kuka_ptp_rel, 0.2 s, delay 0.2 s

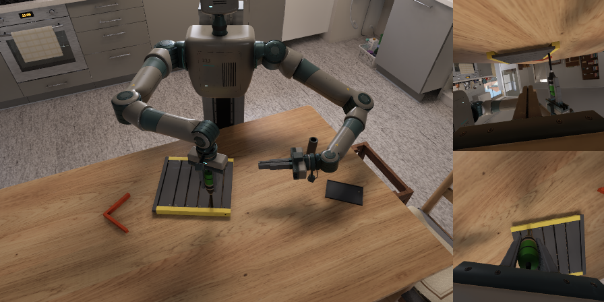R joints 94 13 -87 78 -87 95 -95, 666 -12 159, -1 0 -100, -34 -94 0, 37. L joints 50 62 -63 100 -23 54 88, 548 180 148, 0 -99 -11, 100 0 0, 2. Torso joints 603. Base. Camera 1431 92 1114, -70 -4 -71, -4 100 -2

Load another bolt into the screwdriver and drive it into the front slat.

R: PTP_REL {A1 1.15, A2 -0.08, A3 0.60, A4 -0.21, A5 0.86, A6 1.05, A7 -0.01}
R: GRIP(26.7)
L: PTP_REL {A1 0.07, A2 0.14, A3 0.02, A4 0.30, A5 0.00, A6 -0.16, A7 0.12}
L: GRIP(0.3)
